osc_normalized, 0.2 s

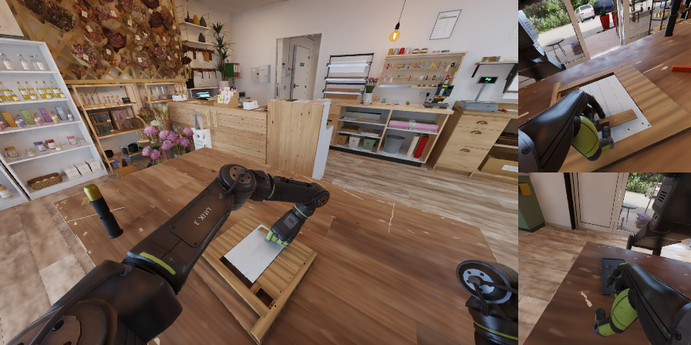R 369 -280 69, -4 -47 -88, -99 12 -1, 32, tips 15 15 109, 16 79 109, 6 43 74, -10 41 66, -21 40 59. L 492 264 47, 4 39 -92, 99 -12 -1, 8, tips 17 -30 107, 18 -62 109, 6 -45 63, -10 -43 56, -22 -42 51. Base. Head 35 29. Camera 98 51 558, 72 50 -48, 57 -82 0

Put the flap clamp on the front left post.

[0.000, 0.000, 0.000, 0.000, 0.000, 0.000, 0.34, 0.000, 0.000, 0.000, 0.000, 0.000, 0.000, 0.000, 0.000, 0.000, 0.000, 0.000, 0.000, 0.000, 0.000, 0.000, 0.038, 0.022, -0.012, 0.039, -0.005, 0.000, 1.00, 0.002, -0.001, 0.006, 0.000, 0.000, 0.000, 0.000, 0.000, 0.000, 0.000, 0.000, 0.000, 0.000, 0.000, 0.000, 0.000, 0.000, 0.000, 0.000, 0.000]
